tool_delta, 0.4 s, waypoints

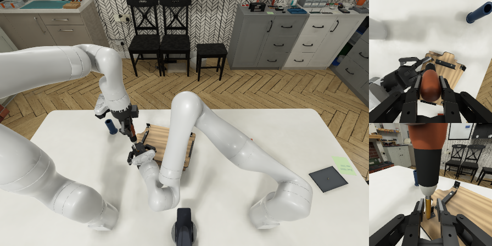R -219 682 410, -49 30 82, 86 0 51, 26. L -227 551 421, 0 100 0, -9 0 100, 34. Camera 1581, 0 77 63, 100 0 0

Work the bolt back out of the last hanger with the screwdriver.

L498498500501501542466
